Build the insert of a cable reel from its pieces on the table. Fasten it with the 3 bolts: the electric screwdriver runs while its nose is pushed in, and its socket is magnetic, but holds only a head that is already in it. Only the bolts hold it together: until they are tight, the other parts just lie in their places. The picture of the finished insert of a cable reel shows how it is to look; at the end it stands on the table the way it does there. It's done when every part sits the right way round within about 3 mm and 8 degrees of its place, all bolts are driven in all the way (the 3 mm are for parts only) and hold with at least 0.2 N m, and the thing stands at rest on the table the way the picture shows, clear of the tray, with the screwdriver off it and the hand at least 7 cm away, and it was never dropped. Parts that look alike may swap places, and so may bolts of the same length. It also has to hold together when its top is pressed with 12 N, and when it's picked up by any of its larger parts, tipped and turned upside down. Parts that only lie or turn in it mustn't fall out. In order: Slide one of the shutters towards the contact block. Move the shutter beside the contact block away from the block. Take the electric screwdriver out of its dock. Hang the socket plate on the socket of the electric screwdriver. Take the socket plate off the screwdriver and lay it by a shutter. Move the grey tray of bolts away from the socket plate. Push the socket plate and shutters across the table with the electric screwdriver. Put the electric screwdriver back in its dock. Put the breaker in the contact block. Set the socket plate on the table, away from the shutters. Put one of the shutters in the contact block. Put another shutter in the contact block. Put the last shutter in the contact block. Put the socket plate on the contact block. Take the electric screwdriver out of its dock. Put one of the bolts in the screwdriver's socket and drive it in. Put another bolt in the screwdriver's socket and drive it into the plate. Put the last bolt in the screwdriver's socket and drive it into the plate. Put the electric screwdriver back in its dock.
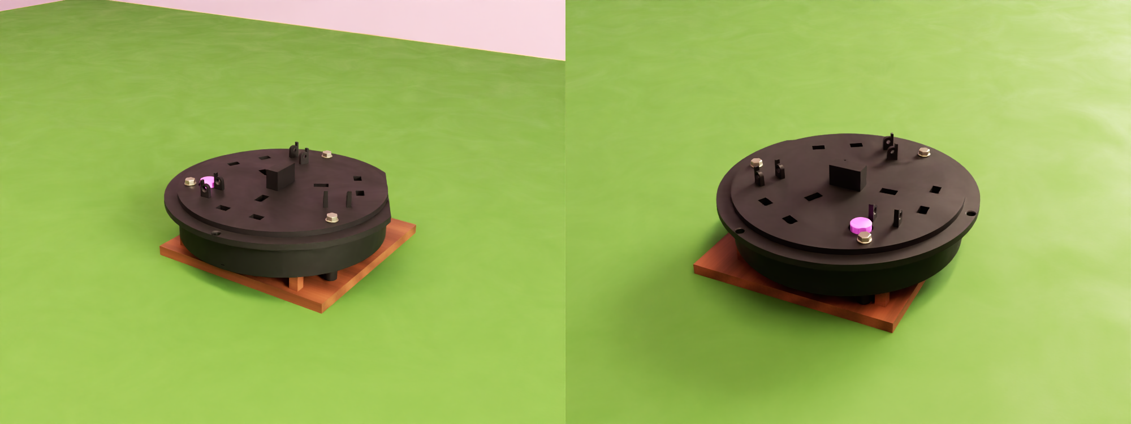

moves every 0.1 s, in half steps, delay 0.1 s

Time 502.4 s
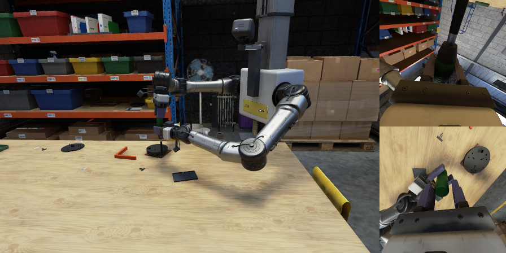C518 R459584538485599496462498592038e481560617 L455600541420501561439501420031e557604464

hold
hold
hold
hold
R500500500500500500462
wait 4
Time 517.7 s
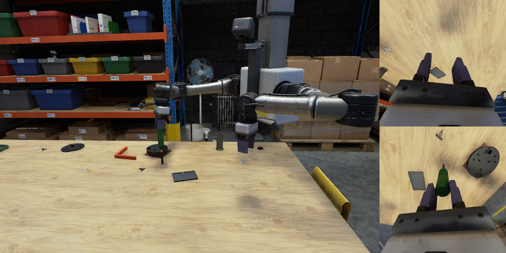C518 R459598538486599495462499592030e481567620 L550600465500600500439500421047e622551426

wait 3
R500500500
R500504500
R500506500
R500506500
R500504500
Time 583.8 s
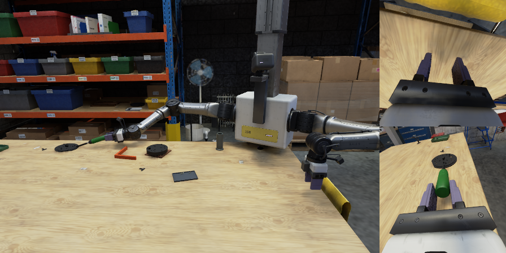C518 R362635611401513495495499600030e470600657 L620641464500600500491500400047e701592469

R478500496e491504481
R478500496
R478500496
R478498496
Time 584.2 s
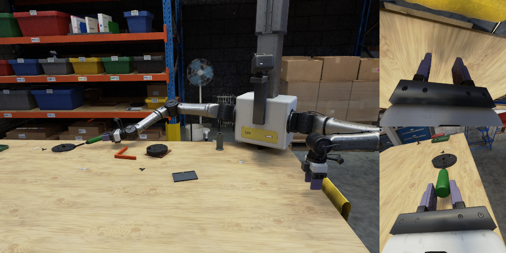C518 R357635611401512495495499600030e468600653 L620641464500600500491500400047e701593469

R478500496e491506479
R480500499 Le500494500
R480500499e493506481
R480498499 Le500490500
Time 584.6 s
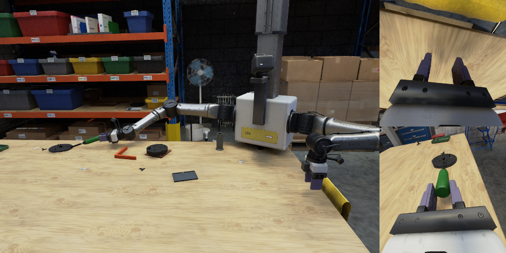C518 R353635610401512495495499600030e466600648 L620640464500600500491500400047e701593469

R482500499e494510484
R486498498 Le500492500
R490502499e497508489
R492498500 Le501494498
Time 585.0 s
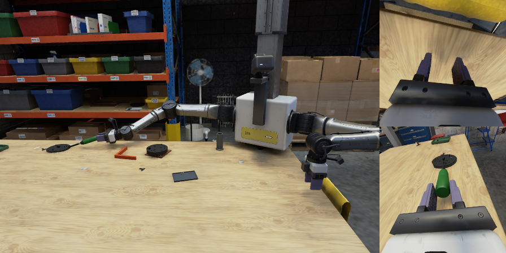C518 R350635610401512495495499600030e465601645 L620640464500600500490500400047e701592469

Re499506496
Le500494500
Re501512502
Le500490500
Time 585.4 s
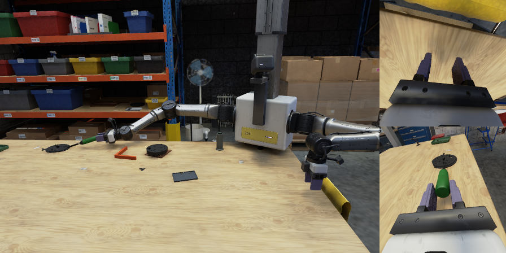C518 R349635610401512495495499600030e465600644 L620640464500600500491500400047e701593469

Re499508502
Le501490498
Re501510502
Le501492498
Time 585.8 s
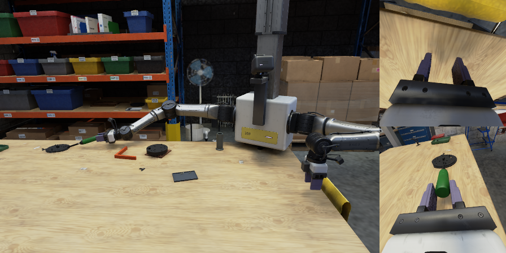C518 R349635610401512495495499600030e465600644 L620640464500600500490500400047e701593469

Re501510502
R498498499 Le501490498
Re501510502
Le501492498
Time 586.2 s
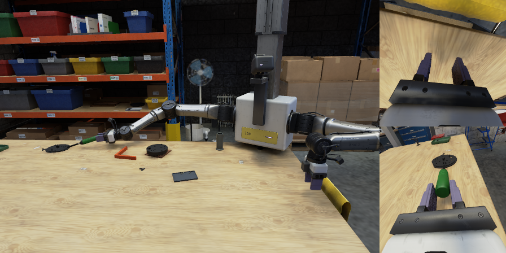C518 R349635610401512495495499600030e465600644 L620640464500600500491500400047e701592469

Re501508504
Le500492500
hold
hold
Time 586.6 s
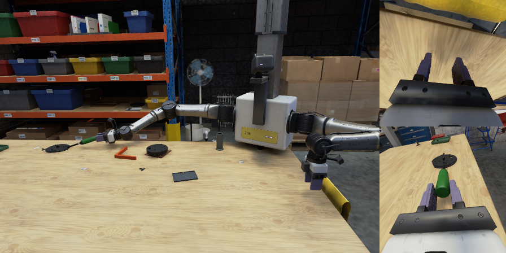C518 R349635610401512495495499600030e465601644 L620640464500600500491500400047e701592469

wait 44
R500500500
hold
R500502500
Re501508504
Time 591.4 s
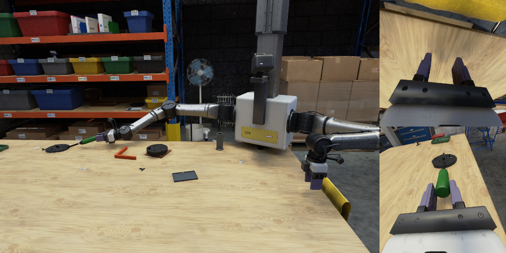C518 R349635610401512495495499600030e465601644 L620641464500600500491500400047e701592469

R500502500
hold
hold
hold
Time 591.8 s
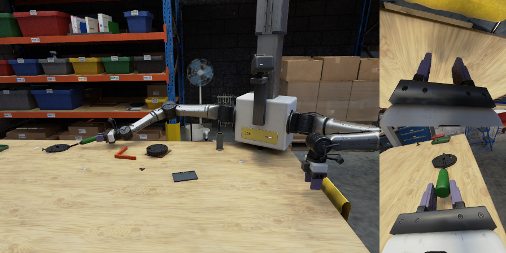C518 R349635610401512495495499600030e465602644 L620641464500600500491500400047e701593469

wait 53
R498502499
R496502499
R496500499e499506498
R492500498
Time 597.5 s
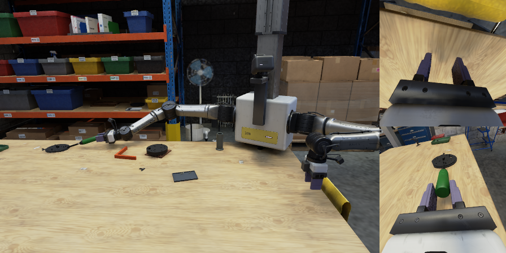C518 R349635610401511496495499600030e465602644 L620641464500600500491500400047e701593469

R490500499
R490500499e498506491
R492502498 Le500494500
R492502498e498506493
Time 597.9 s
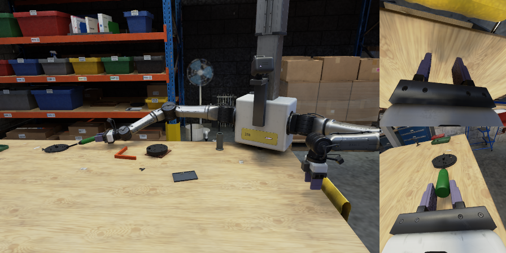C518 R348636610401511495495499600030e464603642 L620641464500600500491500400047e701594469

R492500498 Le500492500
R492502500e498510493
R492500500
R492502500
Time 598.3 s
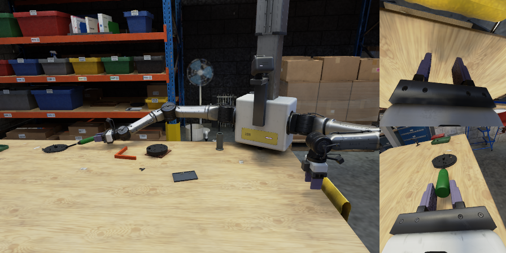C518 R346636609401511495495499600030e464605641 L620641464500600500490500400047e701594469

R492500500
R492500500
R492500498
hold
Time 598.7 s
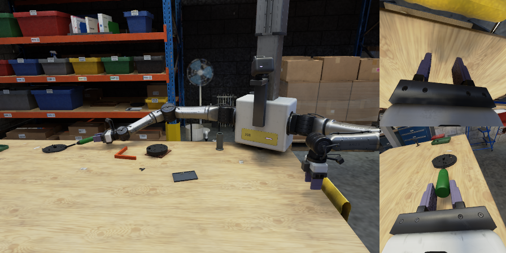C518 R345635609401512495495499600030e463605639 L620641464500600500491500400047e701594469

R496502499
hold
hold
hold
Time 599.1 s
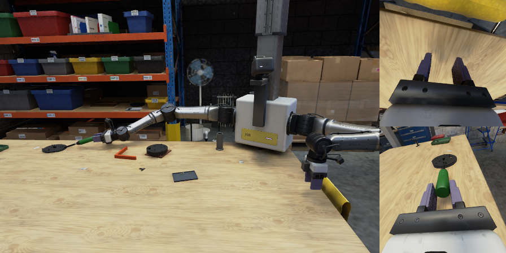C518 R345635609401511496495499600030e463605639 L620641464500600500491500400047e701594469

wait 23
R498502501
hold
R496502499
R494500498e500508494
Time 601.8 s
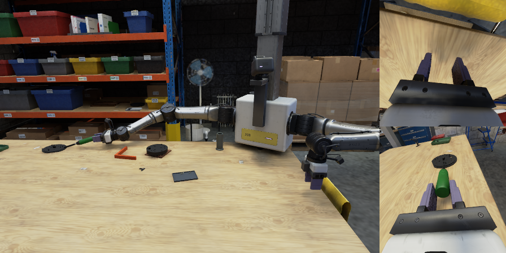C518 R344636609401511495495499600030e463605638 L620641464500600500491500400047e701594469

R492500500
R491500502
R494500500
hold
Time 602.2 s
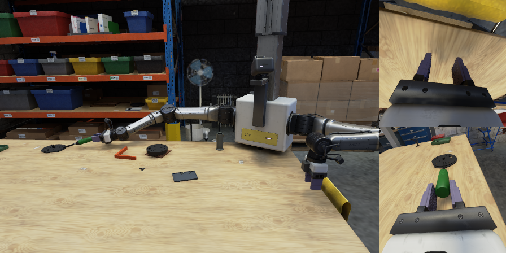C518 R343635609401511495495499600030e463606637 L620641464500600500491500400047e701594469

R496500499
hold
hold
hold
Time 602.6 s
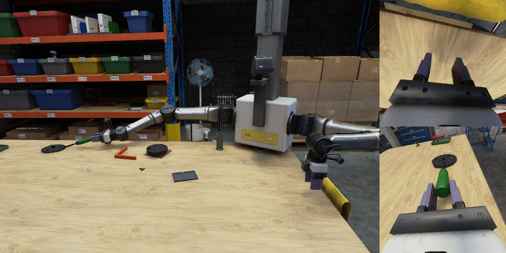C518 R343635609401512495495499600030e463606637 L620641464500600500491500400047e701594469

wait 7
R498502499
hold
hold
hold
hold
hold
hold
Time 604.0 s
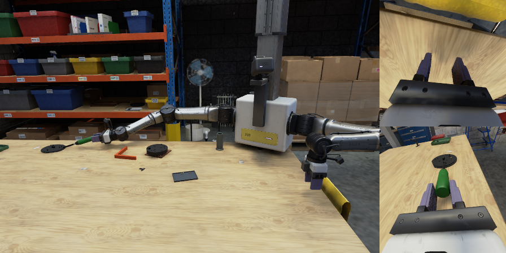C518 R343635609401511495495499600030e463606636 L620641464500600500491500400047e701594469

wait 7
R498500501
hold
R496500501
R494500500
R494502500
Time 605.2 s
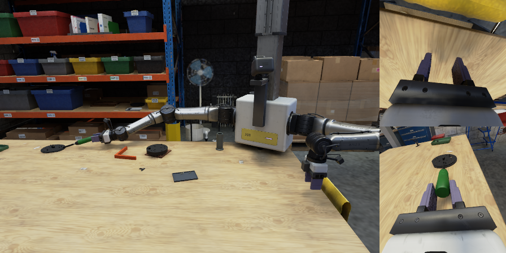C518 R342635609401512495495499600030e462607635 L620641464500600500491500400047e701594469

R494502500
R494500500
R494500500
R494500500
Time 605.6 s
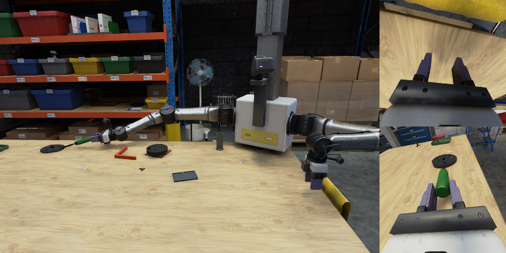C518 R341635609401512495495499600030e462607634 L620641464500600500491500400047e701594469

hold
R496500499
hold
hold
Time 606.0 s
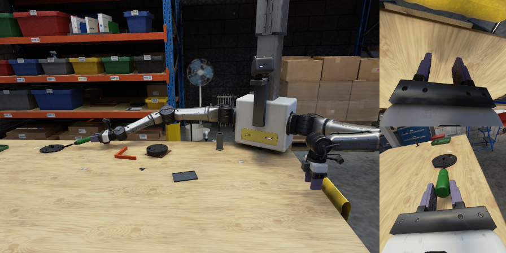C518 R341635609401512495495499600030e462607633 L620641464500600500491500400047e701594469

hold
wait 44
R498500501
R496500501
R494500500
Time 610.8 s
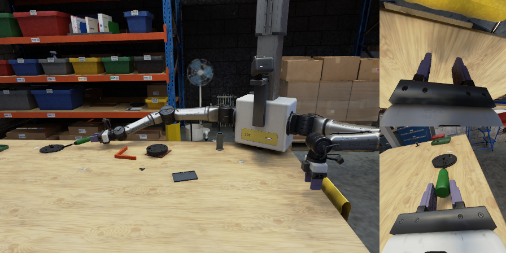C518 R341635609401512495495499600030e462607633 L620641464500600500491500400047e701594469

R494502500
R492502500
R492500500
R492500498
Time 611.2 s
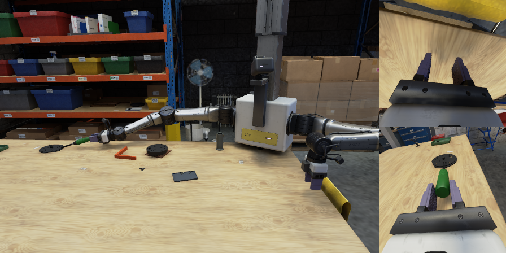C518 R339635609401512495495499600030e461608630 L620641464500600500491500400047e701594469

R494502498
R494502498
hold
R496502501
